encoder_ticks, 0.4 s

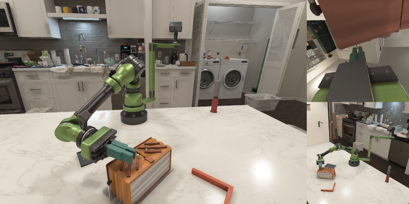R joints 38 60 -46 89 64 137 -2, 380 -381 152, 94 30 -15, -29 95 4, 6. Camera 634 -599 417, -59 74 -33, 78 62 0
2483,2729,1527,3065,2773,3607,2024,6

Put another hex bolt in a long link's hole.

2498,2755,1524,3020,2789,3607,2046,0
